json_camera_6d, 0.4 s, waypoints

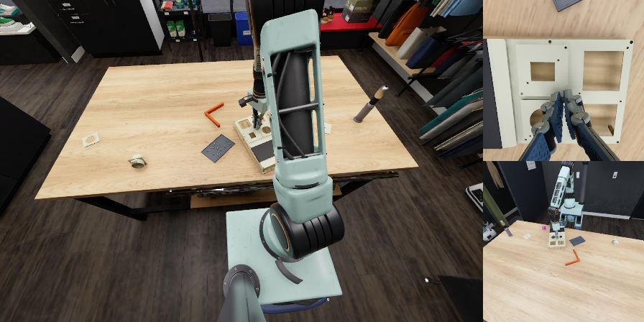R 76 -175 793, 0 50 86, -66 -65 38, 5. Base. Camera 1428, 0 -50 -86
{"arm": {"position": [0.076, -0.175, 0.793], "rotation": [-0.755, 0.568, -0.329, -0.656, -0.653, 0.379], "gripper": 0.005}, "base": [0.000, 0.000, 0.000]}

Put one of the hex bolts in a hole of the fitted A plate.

{"arm": {"position": [0.074, -0.175, 0.798], "rotation": [-0.963, 0.233, -0.135, -0.270, -0.833, 0.483], "gripper": 0.000}, "base": [0.000, 0.000, 0.000]}
